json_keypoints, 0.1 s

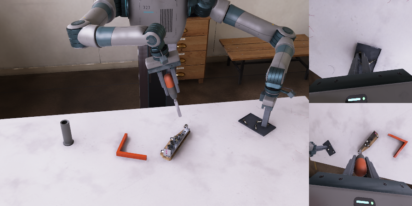R 631 49 262, -4 27 -96, 3 -96 -27, 35. L 540 498 15, 0 0 -100, 88 -47 0, 10. Base. Camera 1829 -33 1032, -82 1 -57, 1 100 -1
{"right": {"points": [635.7, 16.1, 377.5, 630.3, 75.3, 269.7, 631.7, 22.4, 254.6]}, "left": {"points": [540.8, 498.4, 135.0, 553.6, 491.0, 15.0, 527.3, 504.9, 15.1]}, "base": [0.0, 0.0, 0.000]}

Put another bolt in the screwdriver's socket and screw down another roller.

{"right": {"points": [636.0, 16.1, 378.2, 630.6, 70.6, 269.1, 631.8, 27.1, 256.6]}, "left": {"points": [540.5, 498.3, 132.8, 553.4, 490.7, 12.8, 526.9, 504.8, 12.8]}, "base": [-0.1, 0.0, 0.000]}
